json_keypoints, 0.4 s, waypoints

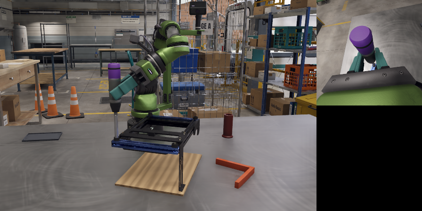R 272 -464 278, -52 -64 -57, -77 64 -2, 34. Camera 859 -1052 431, -58 78 -22, 80 60 0
{"arm": {"points": [333.9, -386.9, 346.4, 292.8, -481.2, 278.9, 250.9, -446.5, 277.8]}}

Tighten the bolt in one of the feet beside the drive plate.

{"arm": {"points": [333.7, -387.5, 341.1, 279.7, -470.6, 272.7, 264.1, -457.6, 272.2]}}
